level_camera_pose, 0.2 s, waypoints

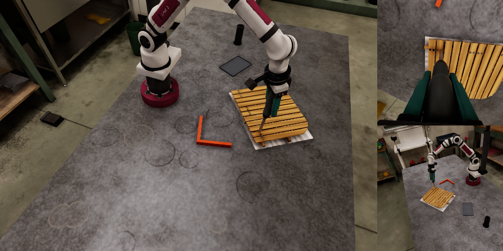R 279 574 516, 18 98 4, -21 0 98, 34. Camera 745, 0 79 61, 100 0 0
R570644379518598504479500598034

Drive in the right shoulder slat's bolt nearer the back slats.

R570644379518598504479500598025
